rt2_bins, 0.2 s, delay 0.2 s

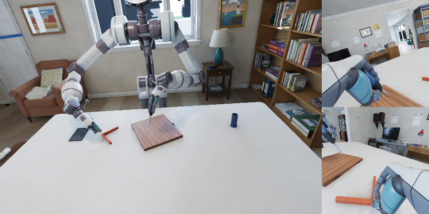R 578 -318 53, -16 44 -88, 85 51 10, 0, tips 24 50 133, 28 65 135, 9 56 79. L 545 57 180, 37 -32 -87, -92 3 -40, 21, tips 22 -37 153, 33 -79 155, 9 -77 154. Base. Camera 1546 199 760, -87 -7 -49, -4 100 -9

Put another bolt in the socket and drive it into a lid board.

0 132 158 128 140 137 128 255 128 128 128 128 128 128 128 128 128 128 128 128 128 128 128 242 128 128 128 128 128 128 128 128 128 128 128 128
